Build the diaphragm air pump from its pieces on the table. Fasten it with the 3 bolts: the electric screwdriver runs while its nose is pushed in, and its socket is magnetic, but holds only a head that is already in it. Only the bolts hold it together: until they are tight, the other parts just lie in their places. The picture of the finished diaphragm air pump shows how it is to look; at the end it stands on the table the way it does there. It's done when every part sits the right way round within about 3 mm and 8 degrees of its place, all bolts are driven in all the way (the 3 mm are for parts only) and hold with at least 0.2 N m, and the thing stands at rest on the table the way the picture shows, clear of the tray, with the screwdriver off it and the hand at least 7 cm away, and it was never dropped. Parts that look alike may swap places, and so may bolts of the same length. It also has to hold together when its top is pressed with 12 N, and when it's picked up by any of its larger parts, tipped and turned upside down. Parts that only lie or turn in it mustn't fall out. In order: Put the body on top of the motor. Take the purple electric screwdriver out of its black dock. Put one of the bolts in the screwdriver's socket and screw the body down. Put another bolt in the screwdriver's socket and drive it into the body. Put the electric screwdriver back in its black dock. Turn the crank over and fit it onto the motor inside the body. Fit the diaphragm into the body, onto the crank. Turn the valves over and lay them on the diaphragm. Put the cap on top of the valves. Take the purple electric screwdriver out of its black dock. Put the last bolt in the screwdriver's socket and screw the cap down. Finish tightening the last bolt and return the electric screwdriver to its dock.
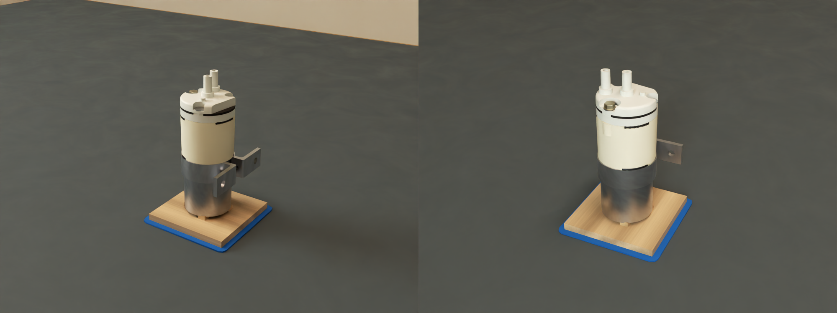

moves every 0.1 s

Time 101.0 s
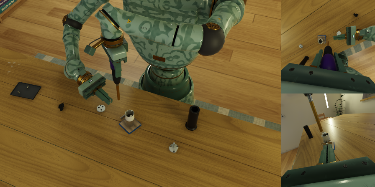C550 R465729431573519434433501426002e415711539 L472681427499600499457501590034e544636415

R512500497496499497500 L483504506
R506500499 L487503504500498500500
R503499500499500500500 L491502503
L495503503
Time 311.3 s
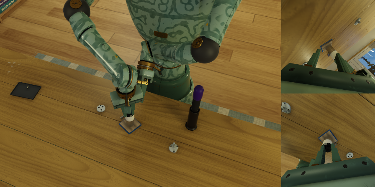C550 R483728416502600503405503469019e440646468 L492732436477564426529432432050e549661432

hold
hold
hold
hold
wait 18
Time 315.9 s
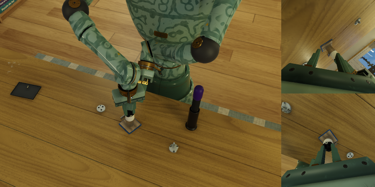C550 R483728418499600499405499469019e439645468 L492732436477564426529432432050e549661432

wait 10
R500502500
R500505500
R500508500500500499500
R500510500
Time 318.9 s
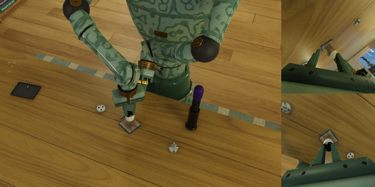C550 R483728417500600500405500469019e440644467 L492732436477564426529432432050e549660432

hold
hold
hold
hold
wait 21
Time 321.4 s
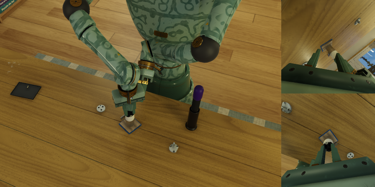C550 R483728417500600499405500469019e440644467 L492732436477564426529432432050e549660432

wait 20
R499510500
R499508500
R498503501
R497497502499500500531
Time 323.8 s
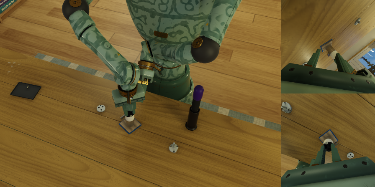C550 R483728418500600499405500469020e440644467 L492732436477564426529432432050e549661432

R492491505
R486487509500498500500
R479491515500497500500
R473498520500496500500
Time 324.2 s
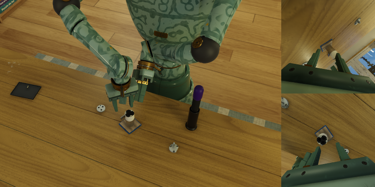C550 R476724422500600498406500466050e432641470 L492732436477564426529432432050e549660432

R466506526500495500500
R462511531501495500500
R461514532501495500500
R463515530501495501500
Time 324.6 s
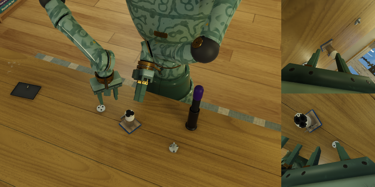C550 R460729435500600499409500459050e418640480 L492732436477564426529432432050e549660432

R468512525500495501500
R474508519500496500500
R481505514501497500500
R488503509
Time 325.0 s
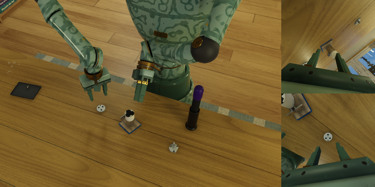C550 R450732442500600499411499454050e410640489 L492732436477564426529432432050e549660432

R494501504500499500500
hold
hold
R500500500
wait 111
R501500500500498500500
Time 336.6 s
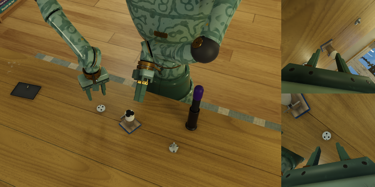C550 R449733443500600499412499453050e409640490 L492732436477564426529432432050e549661432

R501501499500494500500
R502503497500491500500
R502505497501488500500
R502505497501486500500
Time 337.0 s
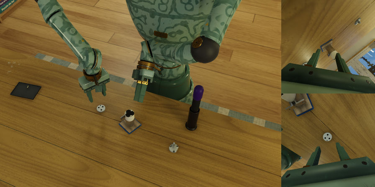C550 R450734442500600500418500443050e410641489 L492732436477564426529432432050e549661432

R502506496500484500500
R503507495500482500500
R503508495501481500500
R501509495501482500500
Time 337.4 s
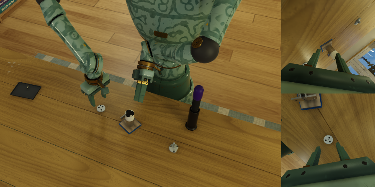C550 R450737440500600501436501423050e413641486 L492732436477564426529432432050e549661432

R502509497500484500500
R503510498500487500500
R503510499500490500500
R501510498500493500500
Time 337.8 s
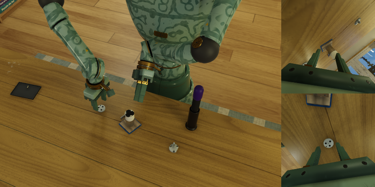C550 R451742438500600501452501412050e416643483 L492732436477564426529432432050e549661432

R501509498500495500500
R501507499
R501504500
R500502500
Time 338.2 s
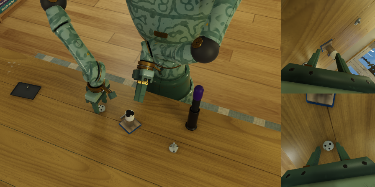C550 R452745438500600502457501410050e417646483 L492732436477564426529432432050e549661432

hold
hold
hold
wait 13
R501501500
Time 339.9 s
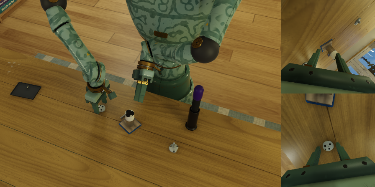C550 R452745438500600501456501410050e418646483 L492732436477564426529432432050e549661432

R501503500
R501504500499500500500
R500504500
R499505500499501500500
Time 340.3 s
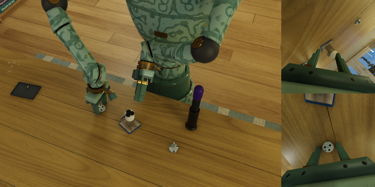C550 R452747438500600501456500410050e418647483 L492732436477564426529432432050e549661432

R500505500
hold
R500501501
R500500500
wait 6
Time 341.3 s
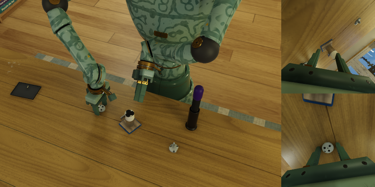C550 R452748437500600500456500410050e418648483 L492732436477564426529432432050e549661432

R500500501500500501484
hold
hold
hold
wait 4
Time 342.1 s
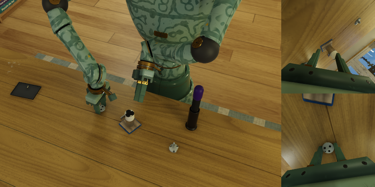C550 R452748438499600500456500410036e418648483 L492732436477564426529432432050e549661432

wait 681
R500498501 L500499500500500501500
R500495501 L500499501
R501489500500500499500 L501498501500501503500
R502484501501500499500 L500496502500502506500
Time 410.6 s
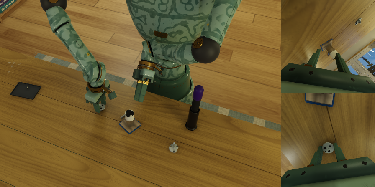C550 R452745438500600500456500410036e417646483 L492732436474563427531434432050e549660432

R504481502503502498500 L500495503500502508500
R506480503506504496500 L501495503500502509500
R508482503508505495500 L501494504500503511500e513504496
R511485503511506493500 L500493505500504513500e519508497
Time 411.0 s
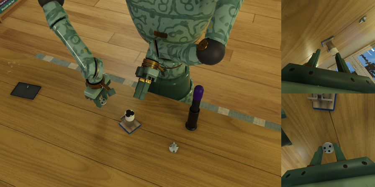C550 R455737439506599510451511414036e416642483 L492730437462558428538439431050e553661430

R513487503513508491500 L501492505500504514500
R515487502514509491500 L501491504499504513500e518506497
R515487503514509491500 L501491505499504513500e520509498
R516487503514508490500 L501491506500504514500
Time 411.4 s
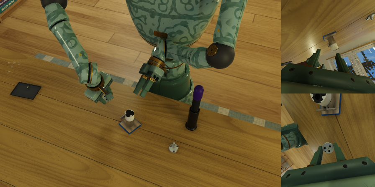C550 R461732440522594528443535425036e419643480 L493726439447549431545447428050e561664429

R517487504514508490500 L501491505500504515500e517506499
R518486504514509490500 L501491504500504514500e519508501
R517486503514509491500 L502491505500504514500
R517486503514509491500 L502490505499504514500e515505501
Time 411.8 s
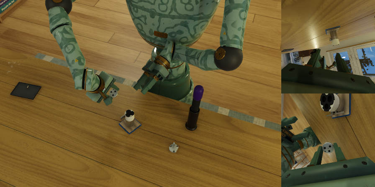C550 R468726441539582542441557443036e423645477 L493722441434537434551457425050e569667429

R516486503514509490500 L502491505499504514500e517508503
R517486503514509490500 L502491505500504514500e519509504
R517486503514509490500 L503491505500504513500e518508504
R516485503514508490500 L503491504499504513500
